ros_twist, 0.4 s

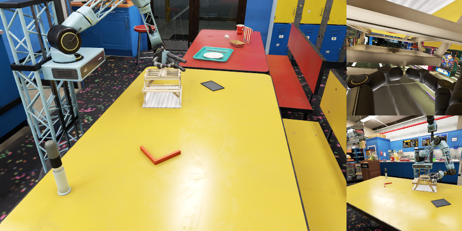R 552 245 177, 33 -93 -17, 93 35 -9, 4, tips 0 -15 158, 30 124 157, 0 13 160, -30 122 159. Base. Camera 826 -1326 729, -12 86 -49, 99 14 -1

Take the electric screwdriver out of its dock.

twist: {linear: {x: -0.001, y: 0.003, z: 0.018}, angular: {x: 0.00, y: 0.00, z: 0.00}}
gripper: {position: 0.004}
thumb: {thumb_x: 0.000, thumb_y: 0.000, thumb_z: 0.000}
index: {index_x: 0.000, index_y: 0.000, index_z: 0.000}
middle: {middle_x: 0.000, middle_y: 0.000, middle_z: 0.000}
ring: {ring_x: 0.000, ring_y: 0.000, ring_z: 0.000}
cmd_vel: {linear: {x: 0.000, y: 0.000}, angular: {z: 0.000}}
